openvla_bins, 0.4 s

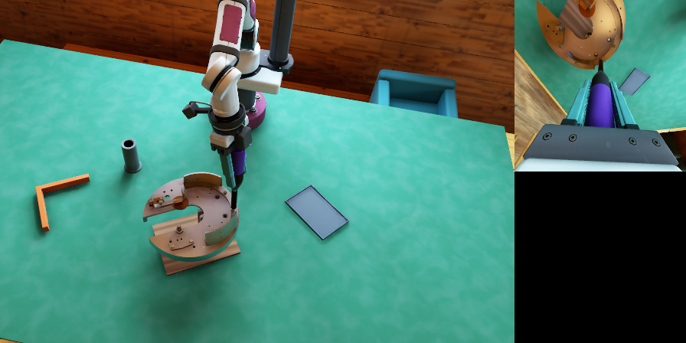R -44 7 1011, 8 69 72, 50 -65 57, 35. Camera 1042, 7 -63 -77

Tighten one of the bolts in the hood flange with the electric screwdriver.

127 129 127 130 128 128 0
